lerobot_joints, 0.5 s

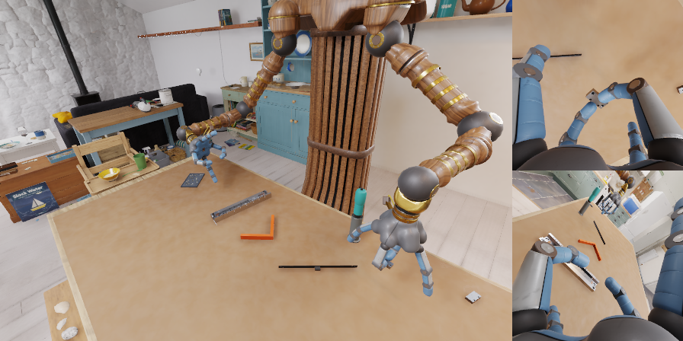R joints 82 36 -83 86 110 -90 3, 577 -251 212, 1 96 -27, 100 -1 -3, 48, tips 0 -33 163, 146 0 157, 0 34 163, -146 0 158. L joints 87 55 -94 97 59 -89 5, 562 532 115, 1 -8 -100, -99 11 -2, 13, tips 0 15 163, 115 0 177, 0 -17 163, -116 0 177. Torso joints 458. Base. Camera 1161 657 737, -59 -65 -49, -71 70 -7
{"right_j1.pos": 81.7, "right_j2.pos": 36.0, "right_j3.pos": -82.9, "right_j4.pos": 86.0, "right_j5.pos": 110.0, "right_j6.pos": -89.8, "right_j7.pos": 2.5, "right_grip.pos": 24, "right_thumb_x.pos": 0.0, "right_thumb_y.pos": -33.2, "right_thumb_z.pos": 162.8, "right_index_x.pos": 146.1, "right_index_y.pos": 0.1, "right_index_z.pos": 157.4, "right_middle_x.pos": -0.2, "right_middle_y.pos": 34.1, "right_middle_z.pos": 163.1, "right_ring_x.pos": -145.7, "right_ring_y.pos": 0.0, "right_ring_z.pos": 157.9, "left_j1.pos": 86.7, "left_j2.pos": 54.9, "left_j3.pos": -94.0, "left_j4.pos": 97.1, "left_j5.pos": 58.9, "left_j6.pos": -89.1, "left_j7.pos": 5.0, "left_grip.pos": 6, "left_thumb_x.pos": 0.0, "left_thumb_y.pos": 15.4, "left_thumb_z.pos": 163.0, "left_index_x.pos": 115.3, "left_index_y.pos": 0.0, "left_index_z.pos": 176.9, "left_middle_x.pos": -0.3, "left_middle_y.pos": -16.8, "left_middle_z.pos": 163.1, "left_ring_x.pos": -115.9, "left_ring_y.pos": 0.0, "left_ring_z.pos": 177.3, "t1.pos": 457.8, "forward.pos": 0.0, "left.pos": 0.0, "turn_left.pos": 0.0}

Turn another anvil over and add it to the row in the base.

{"right_j1.pos": 77.2, "right_j2.pos": 31.9, "right_j3.pos": -78.5, "right_j4.pos": 79.5, "right_j5.pos": 121.1, "right_j6.pos": -92.7, "right_j7.pos": -3.0, "right_grip.pos": 24, "right_thumb_x.pos": 0.0, "right_thumb_y.pos": -33.3, "right_thumb_z.pos": 162.8, "right_index_x.pos": 146.1, "right_index_y.pos": 0.1, "right_index_z.pos": 157.4, "right_middle_x.pos": 0.3, "right_middle_y.pos": 34.2, "right_middle_z.pos": 163.4, "right_ring_x.pos": -144.9, "right_ring_y.pos": 0.0, "right_ring_z.pos": 158.4, "left_j1.pos": 83.1, "left_j2.pos": 52.7, "left_j3.pos": -94.4, "left_j4.pos": 106.1, "left_j5.pos": 60.5, "left_j6.pos": -92.2, "left_j7.pos": 13.2, "left_grip.pos": 0, "left_thumb_x.pos": 0.0, "left_thumb_y.pos": 5.9, "left_thumb_z.pos": 155.8, "left_index_x.pos": 115.0, "left_index_y.pos": 0.0, "left_index_z.pos": 177.0, "left_middle_x.pos": 0.6, "left_middle_y.pos": -2.6, "left_middle_z.pos": 152.8, "left_ring_x.pos": -115.8, "left_ring_y.pos": 0.0, "left_ring_z.pos": 177.3, "t1.pos": 457.3, "forward.pos": 0.0, "left.pos": 0.0, "turn_left.pos": 0.0}
